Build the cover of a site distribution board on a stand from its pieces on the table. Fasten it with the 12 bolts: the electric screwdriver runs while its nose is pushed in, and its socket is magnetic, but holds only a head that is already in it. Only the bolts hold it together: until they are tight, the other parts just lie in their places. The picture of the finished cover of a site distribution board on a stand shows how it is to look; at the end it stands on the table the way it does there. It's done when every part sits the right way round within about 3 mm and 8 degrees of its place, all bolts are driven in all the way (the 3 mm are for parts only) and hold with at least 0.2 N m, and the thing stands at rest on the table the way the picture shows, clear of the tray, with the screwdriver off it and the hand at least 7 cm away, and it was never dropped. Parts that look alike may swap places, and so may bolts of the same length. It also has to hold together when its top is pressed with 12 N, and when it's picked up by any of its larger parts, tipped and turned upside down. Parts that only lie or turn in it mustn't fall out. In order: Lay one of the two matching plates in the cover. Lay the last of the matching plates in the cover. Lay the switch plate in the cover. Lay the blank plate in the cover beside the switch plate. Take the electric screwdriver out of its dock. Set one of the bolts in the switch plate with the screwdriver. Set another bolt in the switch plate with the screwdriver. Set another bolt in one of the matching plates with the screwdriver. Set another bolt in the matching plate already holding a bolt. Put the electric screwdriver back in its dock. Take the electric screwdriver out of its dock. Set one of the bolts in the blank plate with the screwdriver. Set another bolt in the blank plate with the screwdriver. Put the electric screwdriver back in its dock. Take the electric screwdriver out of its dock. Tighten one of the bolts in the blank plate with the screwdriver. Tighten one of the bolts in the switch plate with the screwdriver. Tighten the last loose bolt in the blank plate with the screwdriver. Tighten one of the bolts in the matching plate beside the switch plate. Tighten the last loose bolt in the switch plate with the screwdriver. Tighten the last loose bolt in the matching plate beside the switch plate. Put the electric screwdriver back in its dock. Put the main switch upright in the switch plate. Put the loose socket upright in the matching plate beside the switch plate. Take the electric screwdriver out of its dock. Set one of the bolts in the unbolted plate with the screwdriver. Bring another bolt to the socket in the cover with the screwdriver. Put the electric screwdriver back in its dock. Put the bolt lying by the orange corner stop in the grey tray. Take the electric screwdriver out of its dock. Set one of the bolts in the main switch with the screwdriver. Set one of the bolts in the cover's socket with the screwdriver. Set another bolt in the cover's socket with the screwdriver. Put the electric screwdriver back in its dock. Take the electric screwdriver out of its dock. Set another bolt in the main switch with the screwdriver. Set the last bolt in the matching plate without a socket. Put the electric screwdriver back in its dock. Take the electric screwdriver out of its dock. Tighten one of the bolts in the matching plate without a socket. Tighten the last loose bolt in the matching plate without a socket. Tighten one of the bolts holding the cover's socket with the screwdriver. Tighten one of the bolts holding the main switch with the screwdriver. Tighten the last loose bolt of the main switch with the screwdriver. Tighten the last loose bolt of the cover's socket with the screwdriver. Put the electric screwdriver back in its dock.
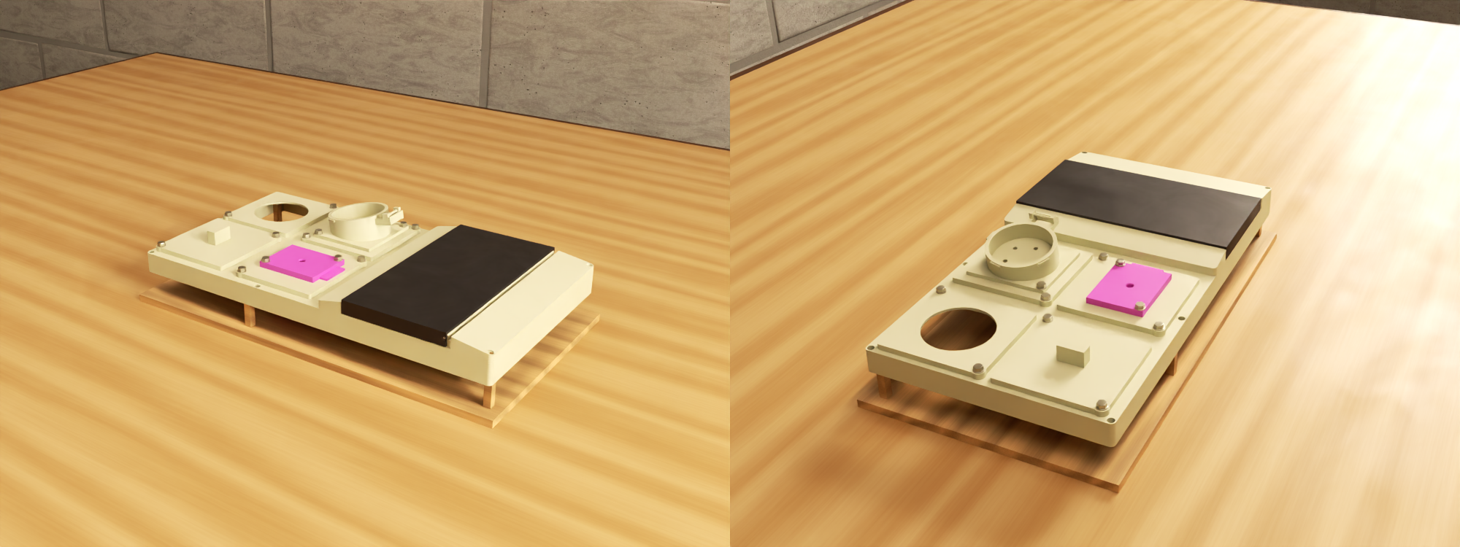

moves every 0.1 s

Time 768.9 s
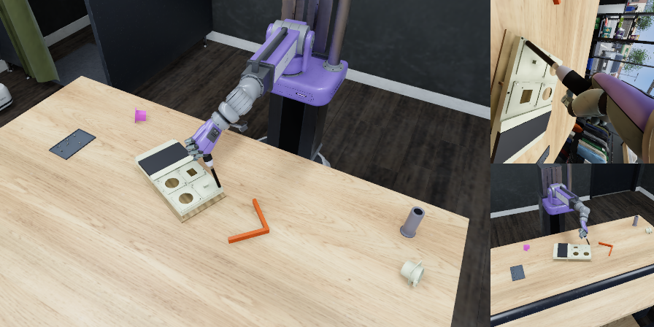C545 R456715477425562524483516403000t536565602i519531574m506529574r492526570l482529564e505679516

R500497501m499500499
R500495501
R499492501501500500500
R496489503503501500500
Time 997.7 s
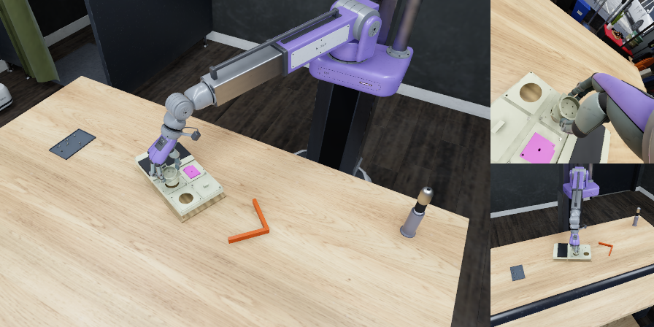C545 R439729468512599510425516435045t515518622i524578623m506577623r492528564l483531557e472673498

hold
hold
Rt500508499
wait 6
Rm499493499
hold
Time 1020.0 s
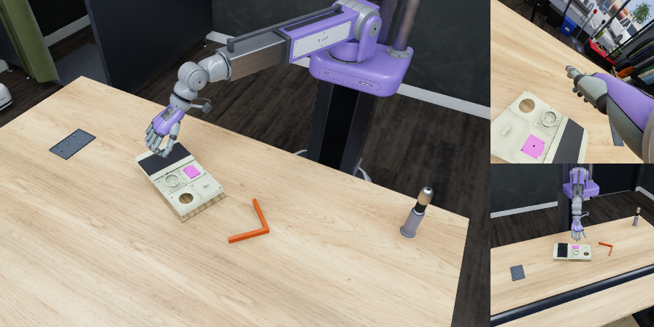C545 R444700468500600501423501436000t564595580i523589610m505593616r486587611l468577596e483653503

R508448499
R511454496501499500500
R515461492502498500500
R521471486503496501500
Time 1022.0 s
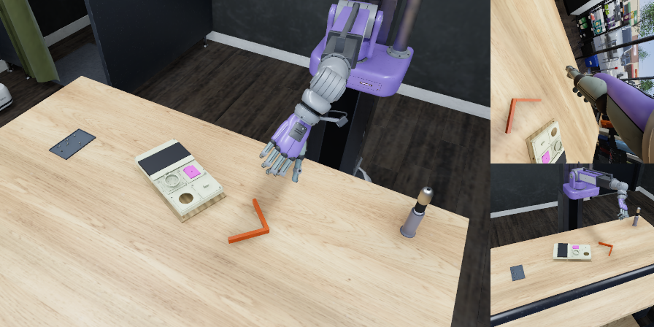C545 R523677428458587526465511407000t564595580i523589610m505593616r486587611l468577596e556633467

R551499489504490507500
R549500490504490508500
R549500491503490508500
R549500493503490508500
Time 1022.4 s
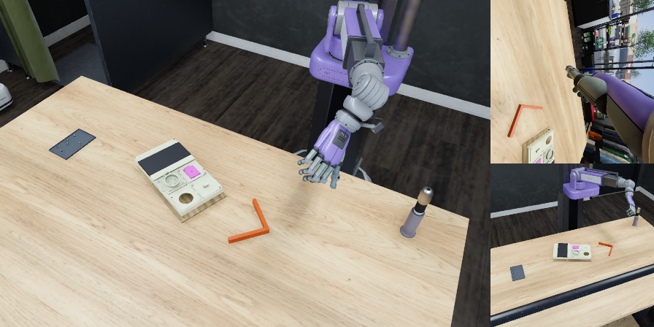C545 R544677423444580523478512403000t564595580i523589610m505593616r486587611l468577596e577635464

R551501495503490508500
R551501497502490508500
R550500500502490508500
R550500503502490508500
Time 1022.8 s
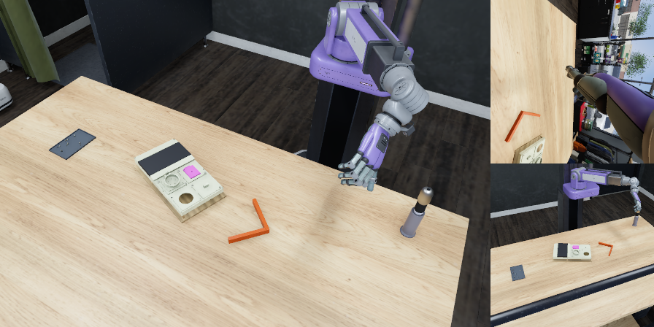C545 R566677422432571516491514401000t564595580i523589610m505593616r486587611l468577596e597638466

R549501505501490508500
R550501505501490509500
R549500506501490509500
R549500507500490508500
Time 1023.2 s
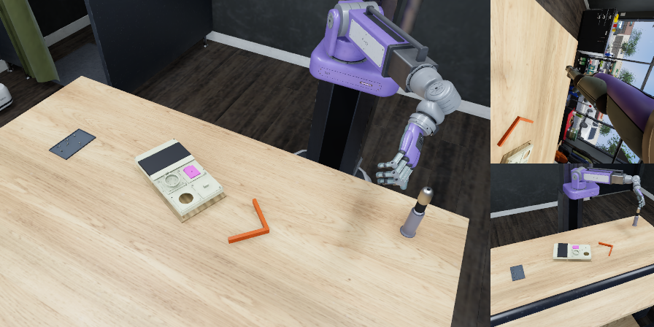C545 R587677423421561506504514401000t564595580i523589610m505593616r486587611l468577596e616642471

R550500508500490508500
R549501509500490509500
R549501510499489509500
R548501511499489508500
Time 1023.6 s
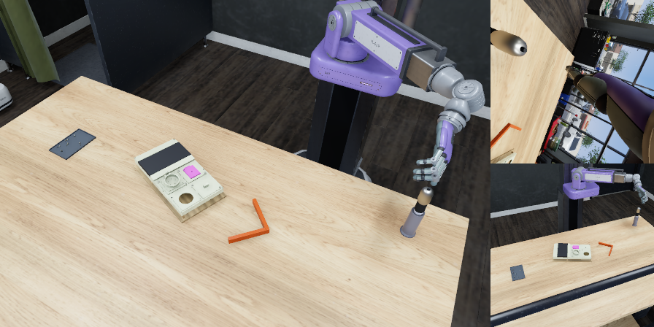C545 R608678426414550492518515403000t564595580i523589610m505593616r486587611l468577596e634647479

R547501513498490508500
R546501515498490508500
R546501516498490508500
R544501515498491507500
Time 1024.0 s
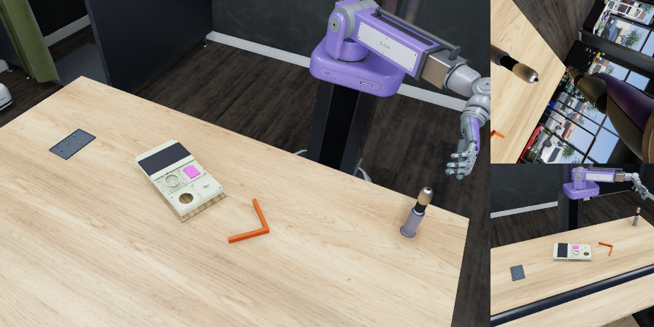C545 R629678432410538477530515406000t564595580i523589610m505593616r486587611l468577596e649651490

R541504514498492506500
R535507511498494505500
R529507507499496503500
R521507503500497502500
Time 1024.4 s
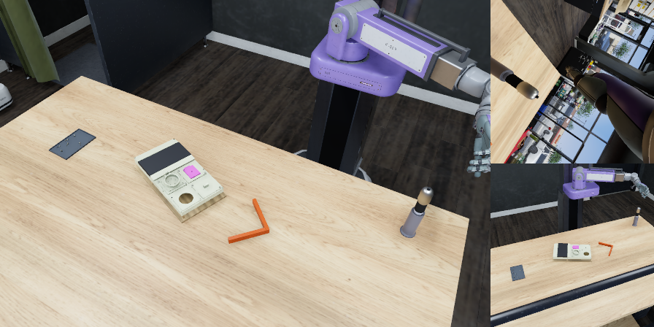C545 R643680435410531469537515408000t564595580i523589610m505593616r486587611l468577596e661656496

R514506500
R507504499
R502501500
hold
hold
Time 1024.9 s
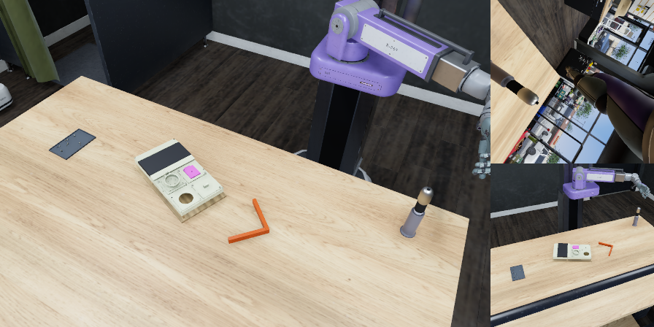C545 R646682435410531469537515408000t564595580i523589610m505593616r486587611l468577596e664658496

hold
R499500500
R499504500
R499510501
R499517501
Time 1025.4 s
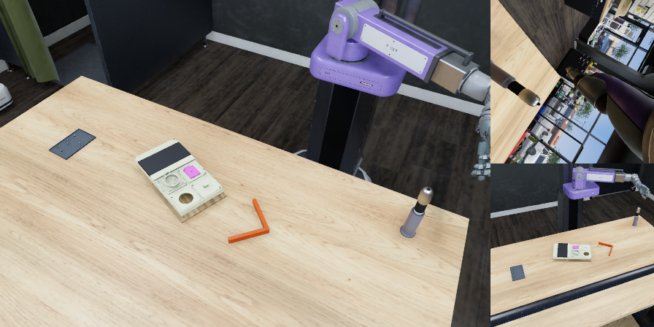C545 R646684435410531469537515408000t564595580i523589610m505593616r486587611l468577596e664660496

R499523501e501526500
R499527500e501532499
R500530500e501536499
R499532500e501537499
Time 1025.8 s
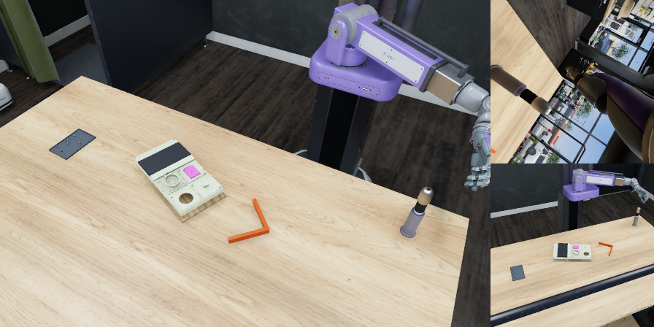C545 R646696435410531469537515408000t564595580i523589610m505593616r486587611l468577596e664671496

R499533501e501540500
R499533501e501540500
R500532501e501540500
R499529500e501537499
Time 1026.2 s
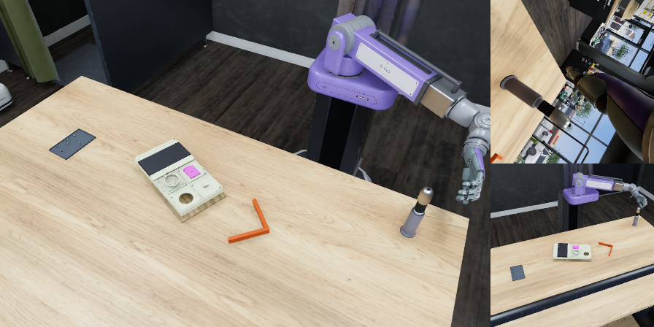C545 R646711435410530468537515408000t564595580i523589610m505593616r486587611l468577596e665685496

R499525500e500534499
R499519501e500529500
R500513501e501523500
R499507500e501517499
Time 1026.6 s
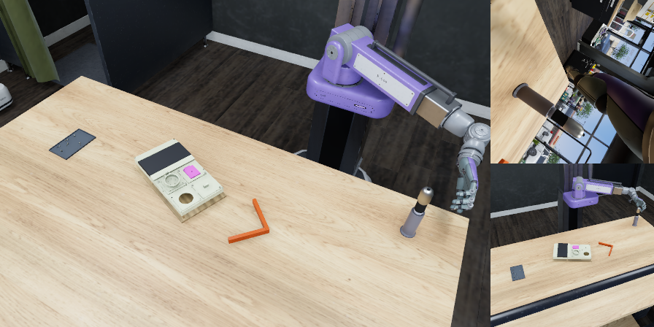C545 R646720435410531468537515408000t564595580i523589610m505593616r486587611l468577596e664694496

Re500510499
R499499501e501507500
hold
hold
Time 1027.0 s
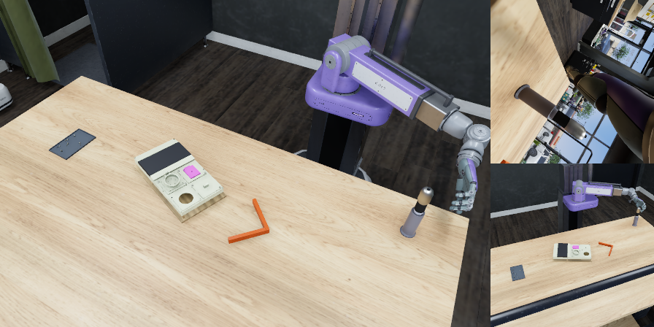C545 R646721435410531468537515409000t564595580i523589610m505593616r486587611l468577596e664696496

hold
hold
hold
hold
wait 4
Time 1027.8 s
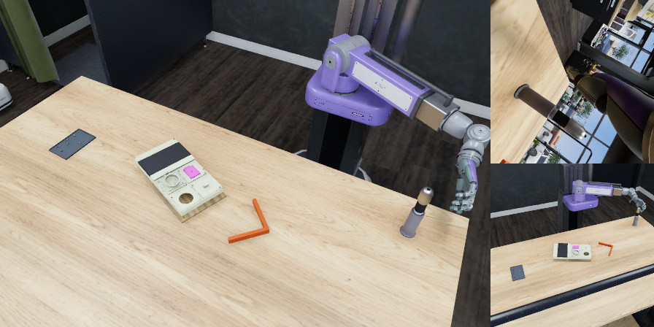C545 R646721435410531468537515408000t564595580i523589610m505593616r486587611l468577596e664696496

R497499500
R492499499
R484500498
R475500497499501500500
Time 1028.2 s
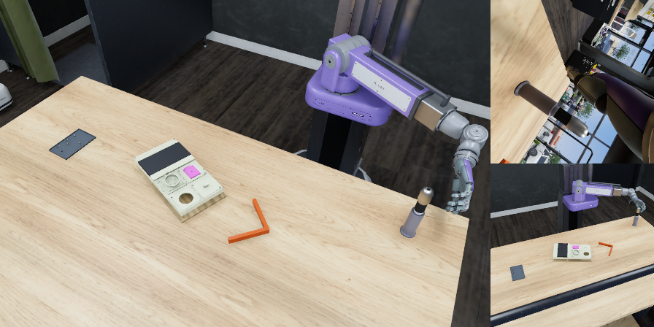C545 R641721434410531469537515408000t564595580i523589610m505593616r486587611l468577596e662696496

R470500496
R470500495
R473500494
R476500492
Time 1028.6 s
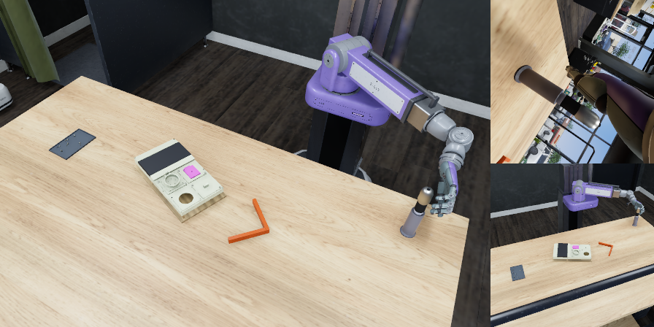C545 R629721432410531469536514408000t564595580i523589610m505593616r486587611l468577596e652696494

R479500492
R480499492
R482499494
R488499496
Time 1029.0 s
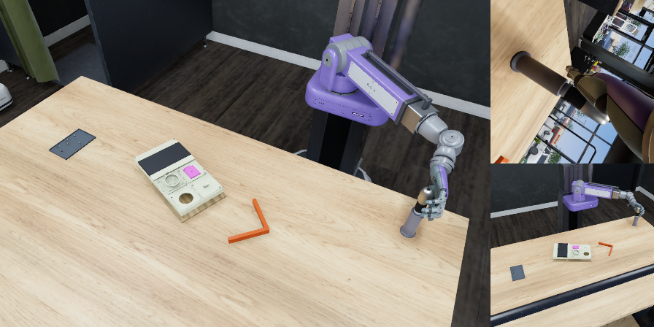C545 R622721429410531469536514408000t564595580i523589610m505593616r486587611l468577596e645697492

R493499498
R497499499
hold
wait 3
R498499500
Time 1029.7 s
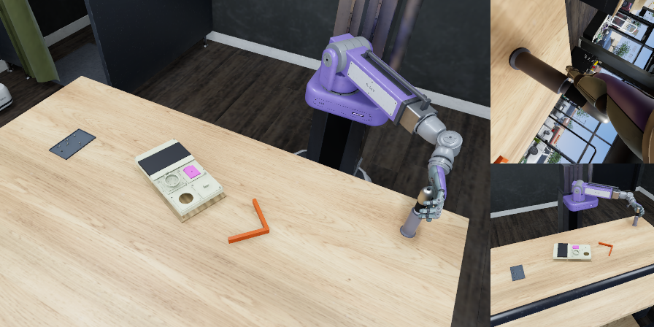C545 R621721428410531469537514408000t564595580i523589610m505593616r486587611l468577596e644697491

R496499499
R495499498
R495499498
R499499500
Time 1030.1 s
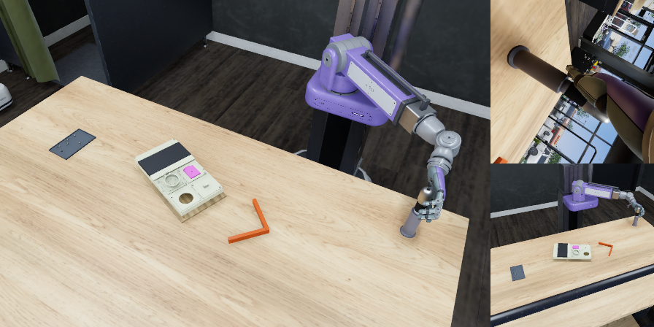C545 R620721427410531469537514408000t565596579i523589610m505593616r486587611l468577596e643696491

R500500501
R499500501500500500500
hold
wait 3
Ri500489498m500488498r501489498l501491498
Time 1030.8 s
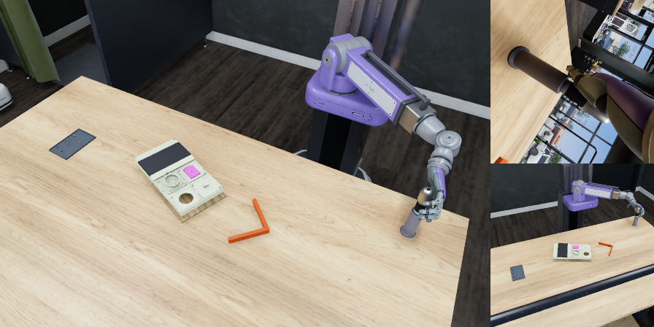C545 R620721427410531469537514408000t564596579i523589610m505593616r486587611l468577596e643696491

Ri499485497m500483497r501484497l502487497
Ri499485497m500483496r501484496l502487497
Ri499486495m500484495r501485494l502488496
Ri500487494m500485493r501486493l501489495
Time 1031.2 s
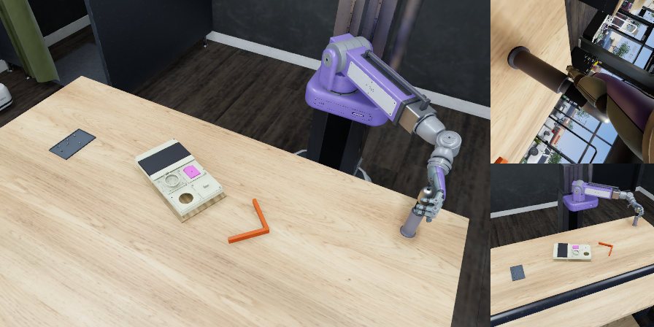C545 R620721427410531469537514408000t564596579i522571606m505572611r488567606l470561593e643696491

Ri500487493m500486492r500487492l501489494
Ri500488492m500488491r500488491l501490493
Ri500502501m500488490r500488490l501491492
Rm500487489r501487489l501491491
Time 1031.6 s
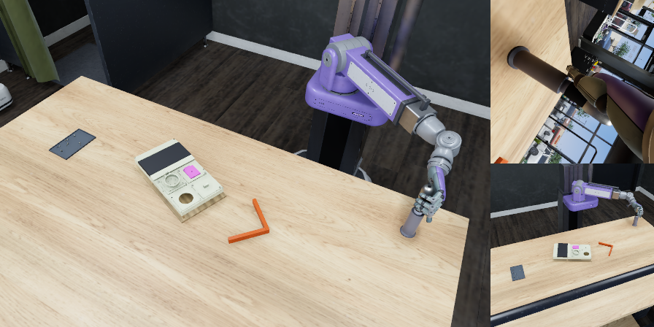C545 R620721427410532469537514408000t564596579i522560601m505555600r488551595l472548584e643696490

Rm500487487r500487487l501494494
Rm500487485r501488486l500502502
R498499501i500498499m500501500r500501500l500501500
Ri500497498m500500499r500501500l500500499
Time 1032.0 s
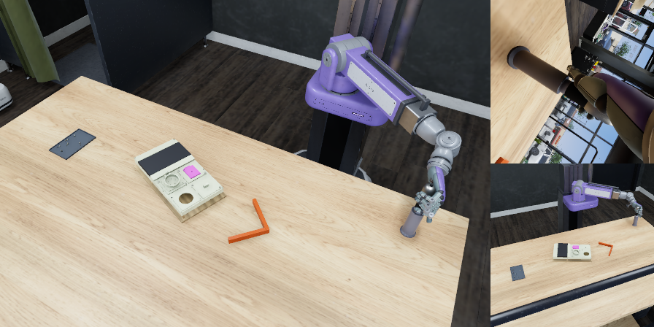C545 R620721427410532469537514408000t563597579i522564603m505542589r489539584l472545582e643696490

R498499502i500496498m500500499r500500499l500499499
R498499502i500496497m500499497r500499498l500499499
Ri500495496m500498496r500499497l500499499
Ri500495496
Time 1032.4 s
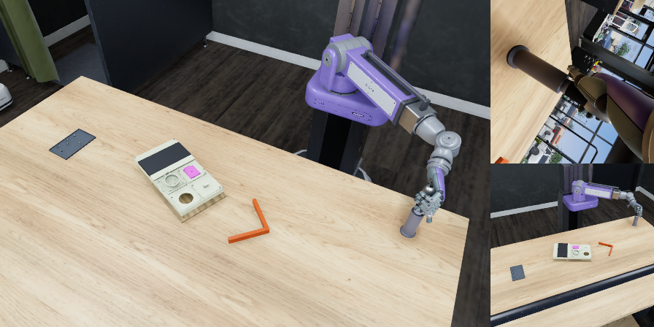C545 R619721427410532470536514408000t562597578i522559599m505544590r489541586l472544580e642696490

Rm500498496r500498496l500499498
Ri499497497m500498496
Ri499497497m500498496l500499498
R499498502i500497497m500498496r500498496
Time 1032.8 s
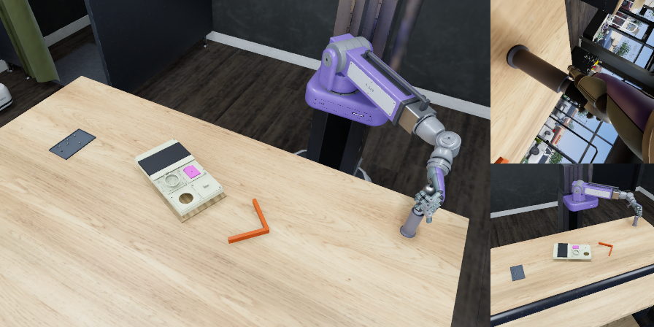C545 R619721427410532470536514408000t562598578i521556597m505543589r489540584l472543578e642696490

R499495502i500497497m500498496l500499498
R499490503i500497497m500498496
R499485503i500497497m500498496r500499496
R500479502i500497497m500498496r500499496l500499498
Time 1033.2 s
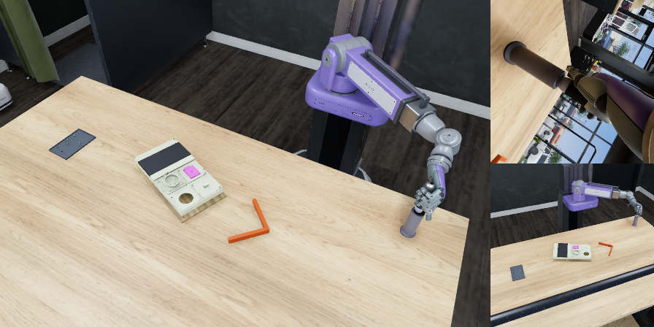C545 R619718427410531469537514408000t564596580i522554594m505542587r489538582l472542576e642694491

R500473501i500497497m500498496
R500468501i500497497m500498496
R500466501i500497496m500498496r500499496
R500464501m500498495l500499498
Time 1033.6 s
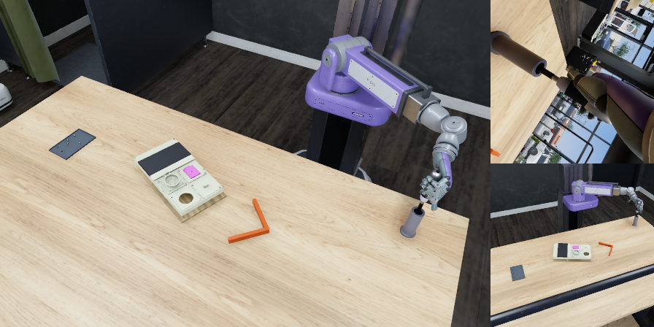C545 R619705428410531469537515408000t564596580i522552593m505540586r489538581l472541576e642684491

R500465501i500497496
R500469501r500499496
R500475500
R499482500
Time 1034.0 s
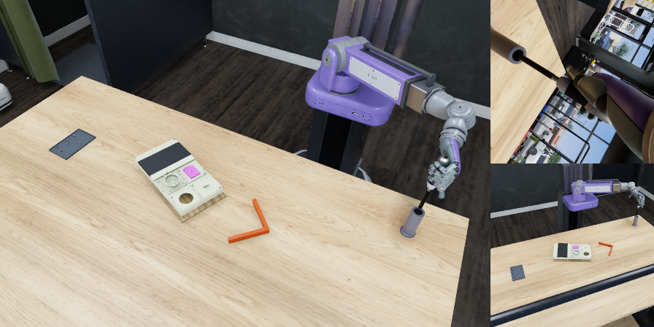C545 R620693427410531469537515408000t565596579i522551592m505540585r489537580l472541575e642673491

R499489500r500499496
R499494500i500497496
hold
hold
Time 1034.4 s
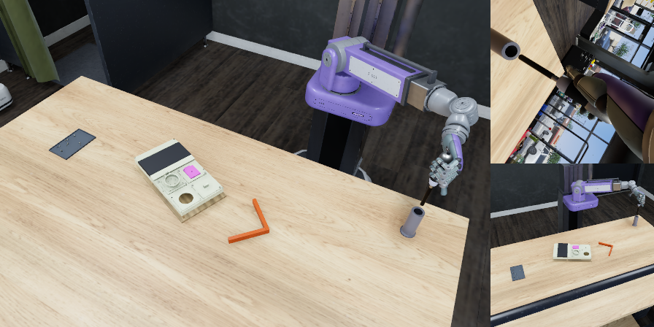C545 R619690427410531469537515408000t565596579i522550591m505539585r489537580l472541575e642671490

hold
hold
hold
R500499501500500499500
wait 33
B500499500
B500494500
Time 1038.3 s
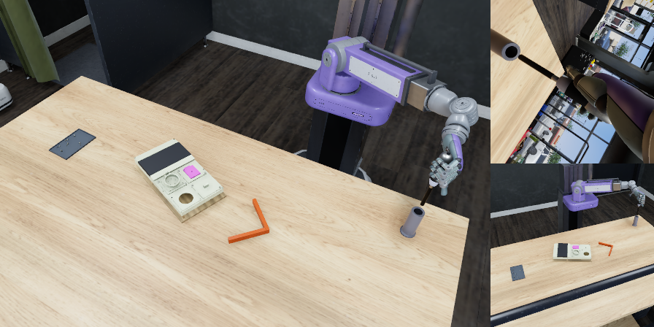C545 R620690427410531469537514408000t565596579i522550591m505539585r489537580l472541575e642671490

B500487500
B500479500
B500472500
B500465500
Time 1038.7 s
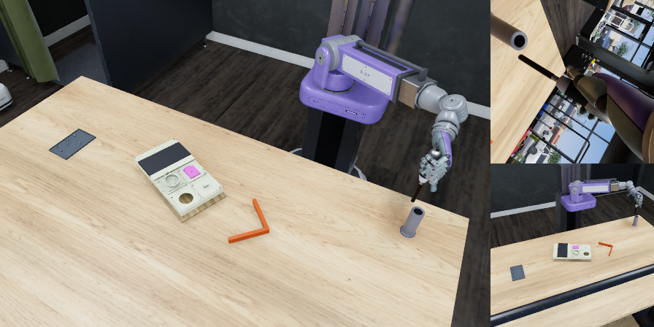C545 R612690431410531469537514408000t565596579i522550591m505539585r489537580l472541575e635671495

B499458499
B499452499
B500447499
B500443500
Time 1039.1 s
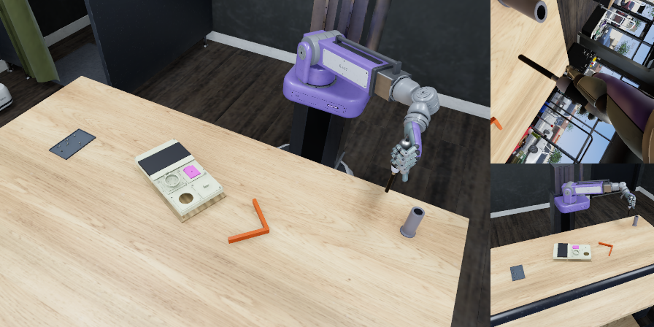C545 R594690441410531469537514408000t565596579i522550591m505539585r489537580l472541575e617671504

B500439500
B499435499
B499431499
Rm500498495 B499429499
